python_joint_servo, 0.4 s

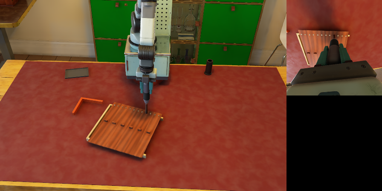R joints -14 27 -9 131 11 22 1, 355 7 182, 2 0 -100, 9 100 0, 34. Camera 1525 58 1129, -77 -4 -64, -5 100 -1
arm.servo_j([-0.246, 0.466, -0.163, 2.293, 0.190, 0.381, 0.009])
arm.gripper.move(0.034)

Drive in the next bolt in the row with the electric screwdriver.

arm.servo_j([-0.400, 0.481, -0.262, 2.274, 0.126, 0.409, 0.134])
arm.gripper.move(0.001)
